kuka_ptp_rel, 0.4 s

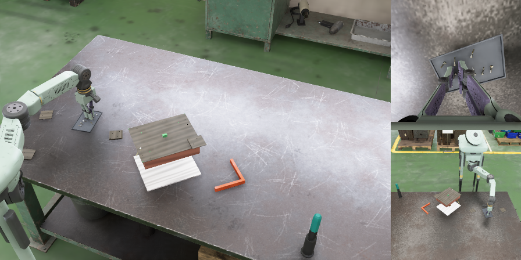R joints -38 92 95 53 85 87 86, 888 137 21, 0 0 -100, -98 18 0, 10. Torso joints 614. Base. Camera -396 -983 1448, 66 29 -69, 39 -92 -1

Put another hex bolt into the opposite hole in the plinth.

PTP_REL {A1 0.13, A2 -0.19, A3 0.12, A4 -0.25, A5 0.08, A6 -0.12, A7 0.11}
GRIP(0.1)
